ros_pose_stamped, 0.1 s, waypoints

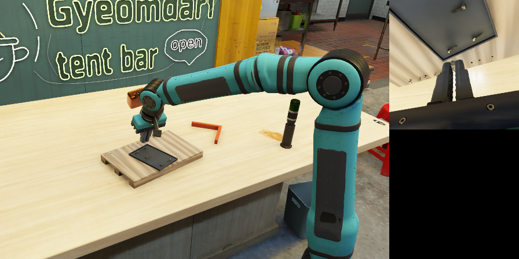R 725 215 74, 39 -4 -92, 4 100 -3, 6. Base. Camera -257 784 725, 68 -56 -47, -60 -80 7
pose: {position: {x: 0.7249, y: 0.2154, z: 0.0739}, orientation: {x: 0.019, y: 0.979, z: -0.018, w: 0.200}}
gripper: {position: 0.0060}
base: {forward: 0.0000, left: 0.0000, turn_left: 0.000}

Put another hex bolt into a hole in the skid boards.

pose: {position: {x: 0.7422, y: 0.2203, z: 0.0764}, orientation: {x: -0.263, y: 0.963, z: 0.005, w: 0.059}}
gripper: {position: 0.0000}
base: {forward: -0.0001, left: -0.0011, turn_left: 0.000}
